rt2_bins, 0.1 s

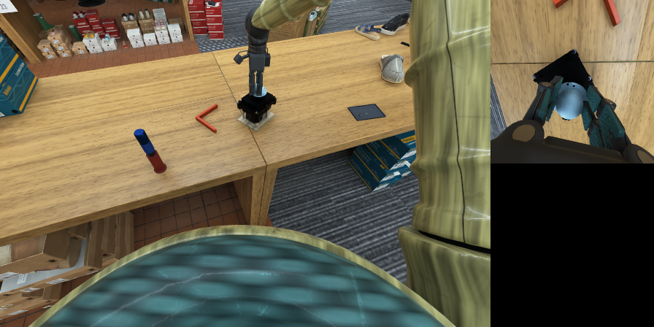R 875 4 162, 0 1 -100, 100 7 0, 45. Base. Camera 123 4 655, 59 3 -81, 6 -100 0

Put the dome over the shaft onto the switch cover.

0 128 129 126 128 128 128 187 128 128 128
